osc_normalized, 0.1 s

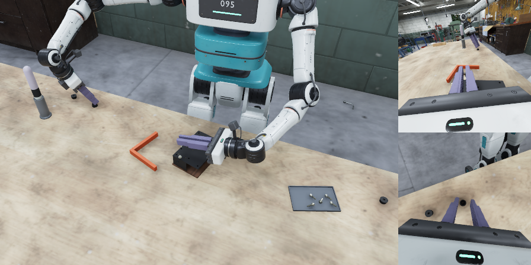R 309 -516 42, -34 25 -91, 60 80 0, 36. L 487 -61 94, -11 -98 -19, -99 11 0, 8. Base. Camera 1271 244 918, -70 -22 -68, -29 96 -1

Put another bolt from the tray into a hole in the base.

[0.000, 0.000, 0.000, 0.000, 0.000, 0.000, 0.44, 0.002, 0.000, -0.012, 0.000, 0.000, 0.000, 0.99, 0.000, 0.000, 0.000]
